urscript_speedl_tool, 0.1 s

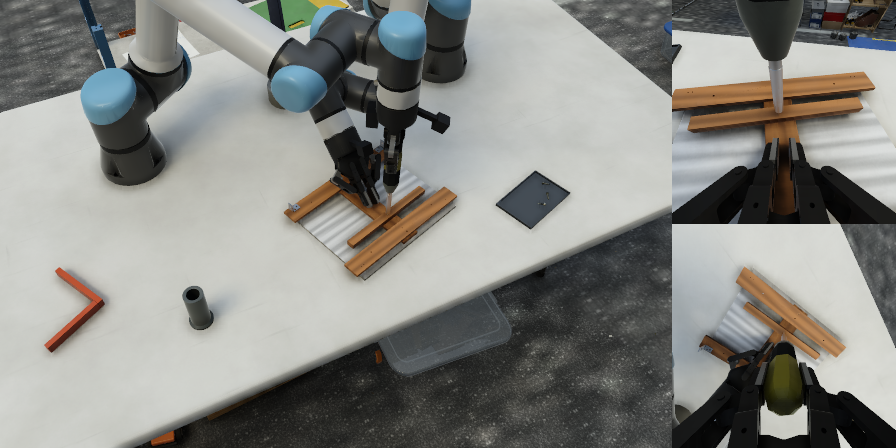R 102 867 854, 0 100 0, -17 0 -98, 33. L 62 1033 899, 43 67 -61, -81 0 -58, 11. Camera 1073, -1 78 62, 100 1 0

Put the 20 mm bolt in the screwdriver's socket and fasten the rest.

speedl(in_tool([0.003, -0.001, 0.007, 0.00, 0.00, 0.00]), a=5) # right
rq_move(189) # right
speedl(in_tool([0.000, 0.000, 0.000, 0.00, 0.00, 0.00]), a=5) # left
rq_move(222) # left
